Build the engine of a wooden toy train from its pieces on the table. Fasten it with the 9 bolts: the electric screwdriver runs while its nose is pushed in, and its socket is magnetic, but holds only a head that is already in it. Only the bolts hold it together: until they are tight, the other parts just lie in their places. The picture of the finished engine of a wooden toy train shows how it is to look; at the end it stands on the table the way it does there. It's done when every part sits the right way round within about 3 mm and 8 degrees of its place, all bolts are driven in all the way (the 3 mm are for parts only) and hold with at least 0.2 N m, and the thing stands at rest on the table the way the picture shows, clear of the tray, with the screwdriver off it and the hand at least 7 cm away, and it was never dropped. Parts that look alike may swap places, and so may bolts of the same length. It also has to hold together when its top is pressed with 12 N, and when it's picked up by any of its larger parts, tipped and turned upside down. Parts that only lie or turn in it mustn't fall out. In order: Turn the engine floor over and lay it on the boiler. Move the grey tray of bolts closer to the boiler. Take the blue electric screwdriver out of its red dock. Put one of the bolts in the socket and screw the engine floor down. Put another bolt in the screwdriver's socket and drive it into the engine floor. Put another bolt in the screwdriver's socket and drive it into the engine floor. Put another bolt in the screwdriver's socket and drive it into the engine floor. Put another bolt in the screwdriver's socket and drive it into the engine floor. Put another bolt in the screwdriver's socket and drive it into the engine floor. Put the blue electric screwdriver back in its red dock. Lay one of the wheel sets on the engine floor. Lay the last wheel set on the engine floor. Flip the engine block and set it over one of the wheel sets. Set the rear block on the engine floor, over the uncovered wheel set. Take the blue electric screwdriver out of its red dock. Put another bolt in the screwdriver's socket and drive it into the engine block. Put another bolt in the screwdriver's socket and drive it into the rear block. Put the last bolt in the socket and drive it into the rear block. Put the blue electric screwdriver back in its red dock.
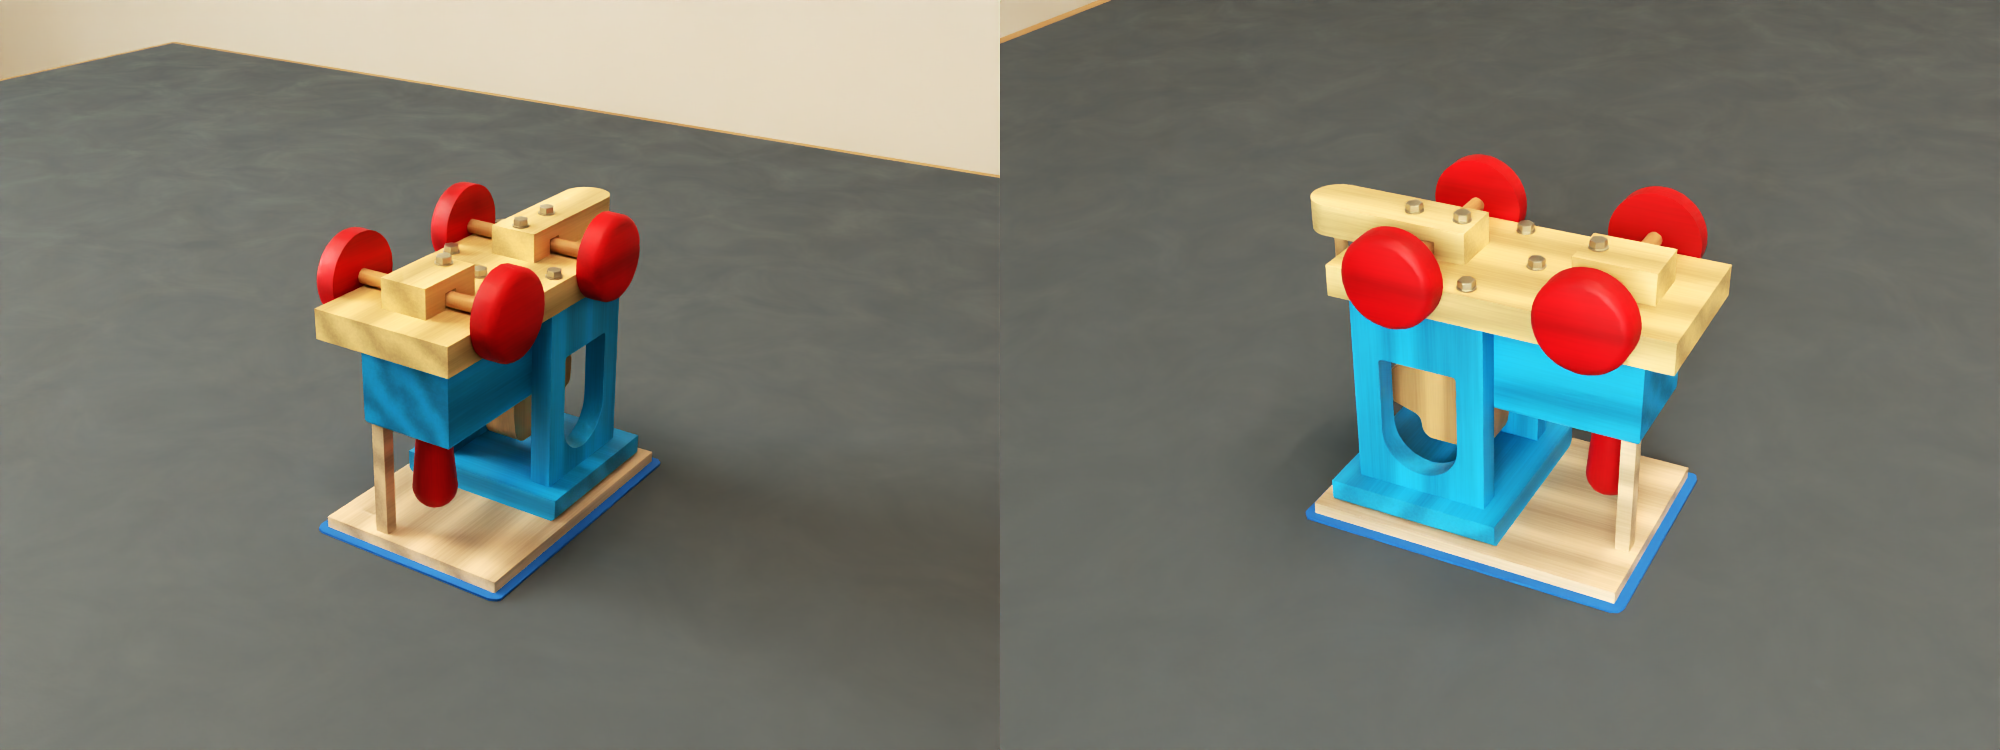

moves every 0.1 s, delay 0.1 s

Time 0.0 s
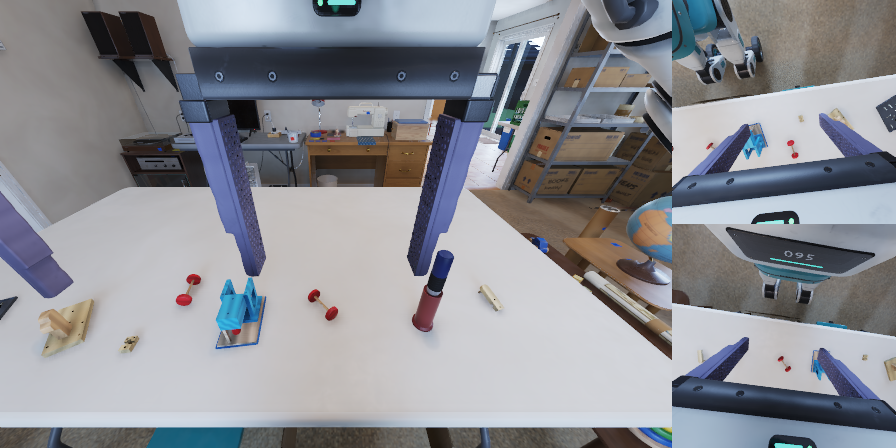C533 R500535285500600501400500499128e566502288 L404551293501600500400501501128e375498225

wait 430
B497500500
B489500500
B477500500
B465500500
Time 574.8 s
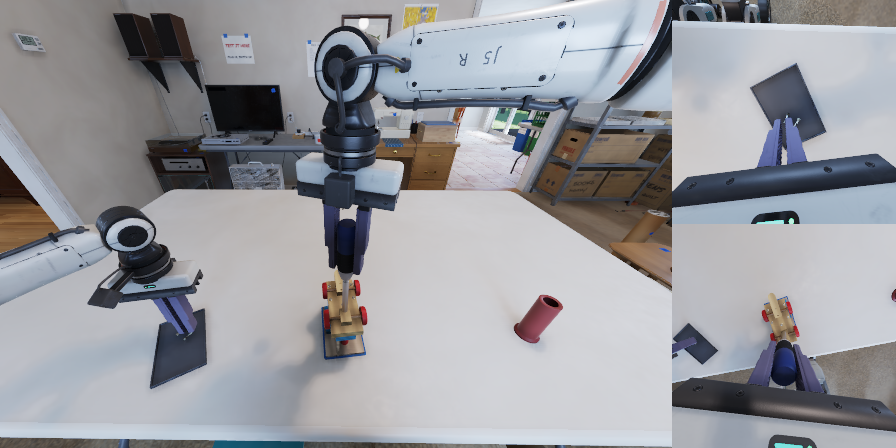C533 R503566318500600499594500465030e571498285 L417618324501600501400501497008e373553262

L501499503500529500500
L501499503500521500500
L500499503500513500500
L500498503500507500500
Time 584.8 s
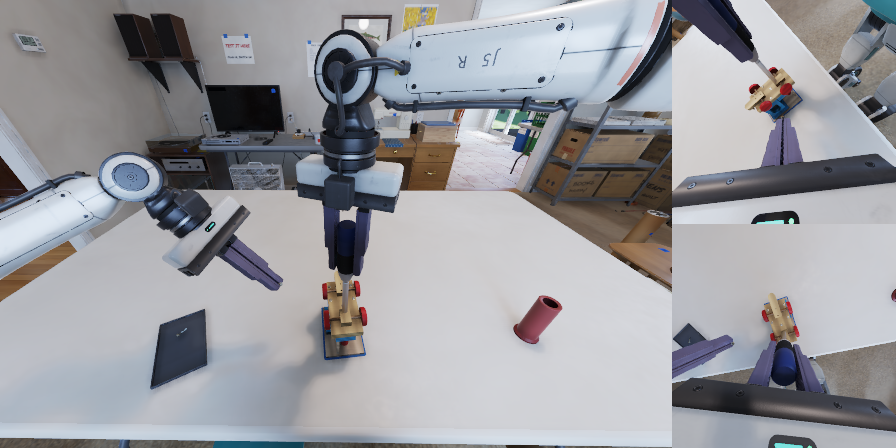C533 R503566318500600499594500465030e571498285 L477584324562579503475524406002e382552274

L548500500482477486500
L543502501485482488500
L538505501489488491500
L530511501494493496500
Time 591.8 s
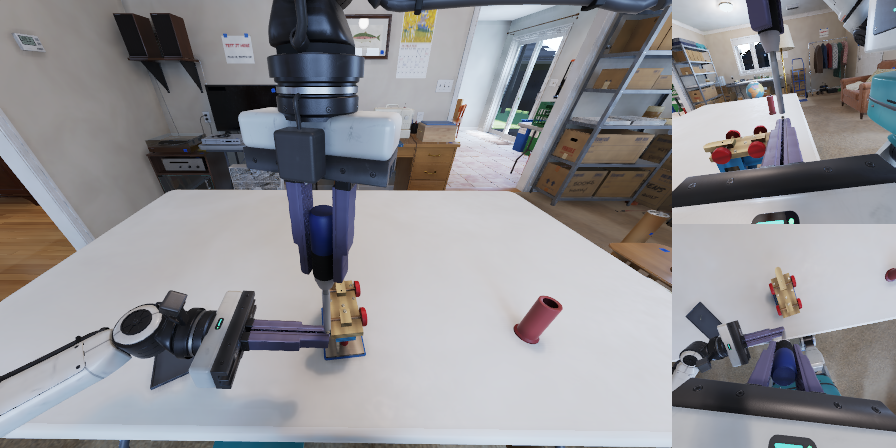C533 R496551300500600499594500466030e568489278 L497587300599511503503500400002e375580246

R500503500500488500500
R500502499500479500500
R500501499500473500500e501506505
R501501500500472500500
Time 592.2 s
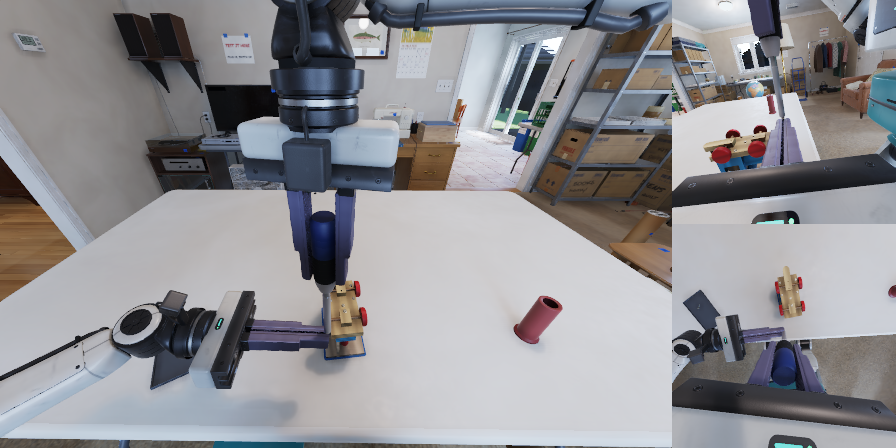C533 R496552299500600499599500489030e568491280 L497587300599512503503500400002e375579246

R501501500500472500500
R501501500500472500500
R501501500500472499500
R501500501500472499500 L500500499500500499500
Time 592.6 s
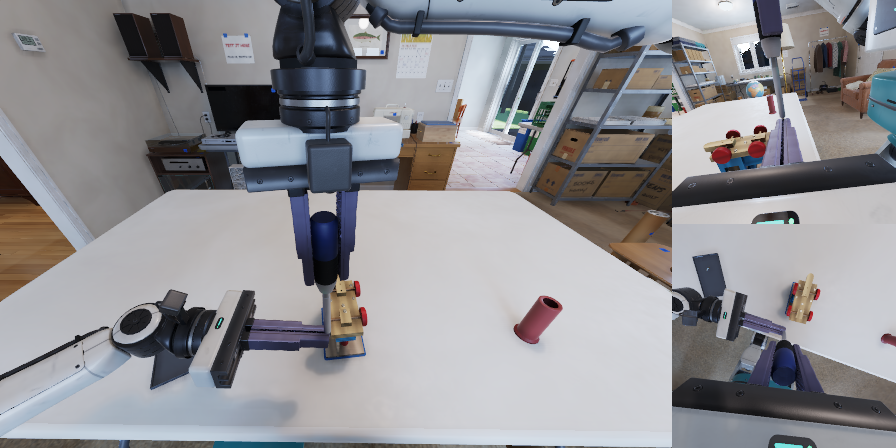C533 R496552299500600499595500531030e569495282 L497586300599512503503500400002e375580246

R500500501500472500500
R500500501500472500500
R499500501500483500500 L500500500
R499500500501501500500
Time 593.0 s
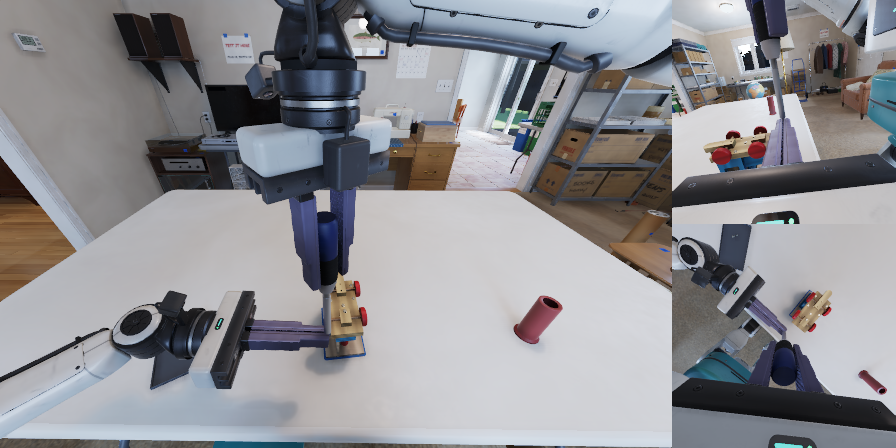C533 R496552299501600499574500567030e568498285 L497586300599511503503500400001e375580246

R500500499501515500500
R501500499500524500500e501491493
R501500500500527500500
R500500500500528500500
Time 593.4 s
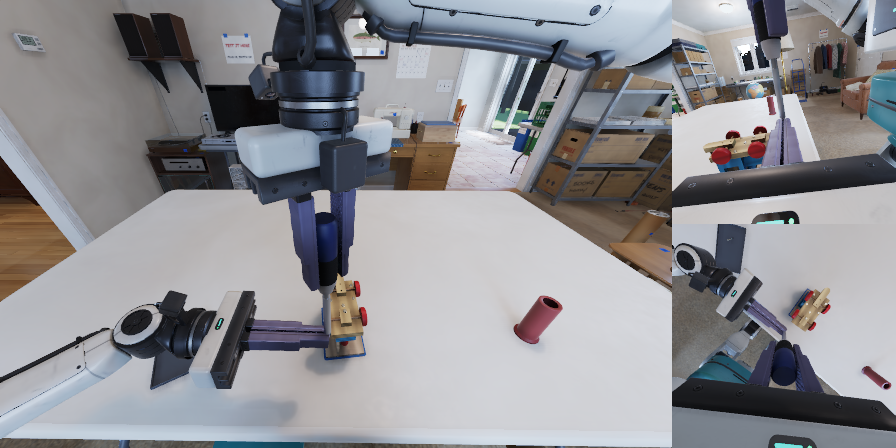C533 R496552299500600499589500546030e569495283 L497586300599511503503500400001e375580246

R500500500500528499500
R499500500500528499500
R499500500500528500500
R499500500500528500500
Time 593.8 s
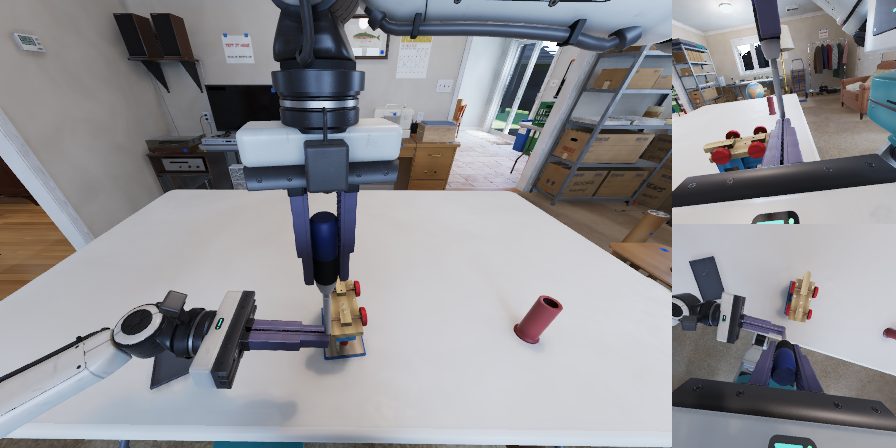C533 R496552300500600498600500505030e568492280 L497586300599511503503500400001e375580246

R499500500501526500500
R499500499500524500500
R500500499500516500500
R500500499500507500500
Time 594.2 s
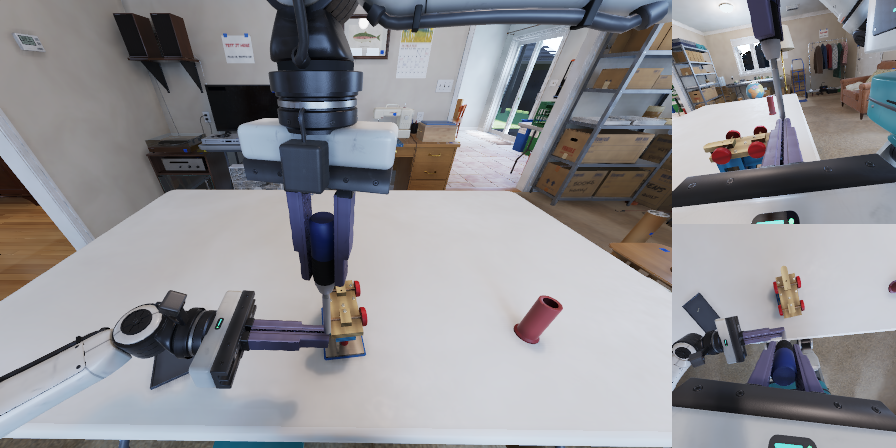C533 R496552300500600499595500468030e568489278 L497586300599511503503500400001e375580246

hold
R500500500
hold
hold
hold
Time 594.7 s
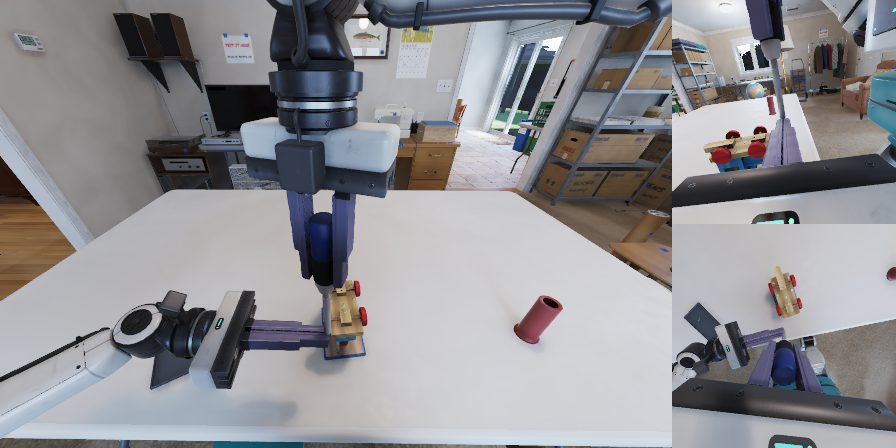C533 R496553300500600499594500465030e568489278 L497586300599511503503500400000e375580246

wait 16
L500500500500500500515
L500500500500500500509
hold
hold
hold
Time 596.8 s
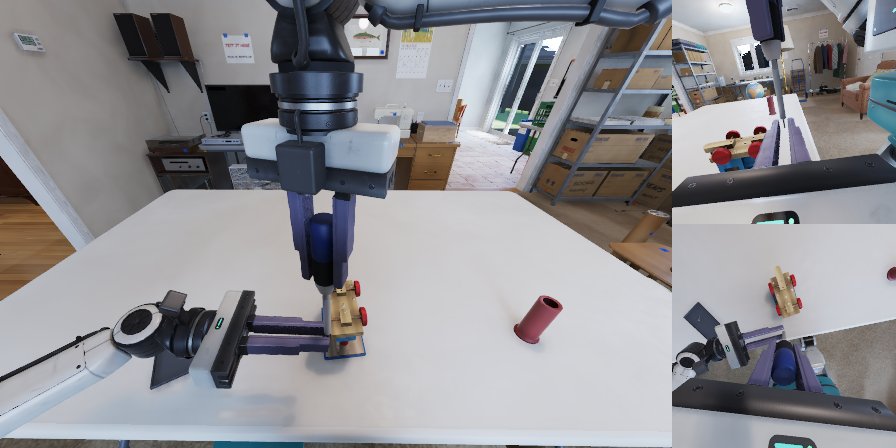C533 R496553300500600499594500465030e568489278 L497586300599511503503500400009e375580246

L498500499
R500498500 L495500499
L490499500
R500497500 L484499500502500501500
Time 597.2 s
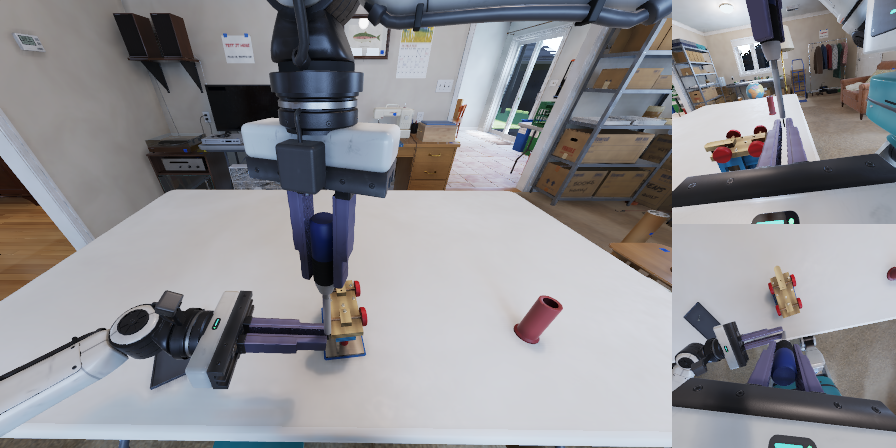C533 R496552300500600499594500465030e568489278 L495586300599511503503500400009e374579244

R500497501 L478501502505501504500
R500496503 L474504504510502507500
R502497510 L472508508516504512500
R504499519 L472512510521506516500
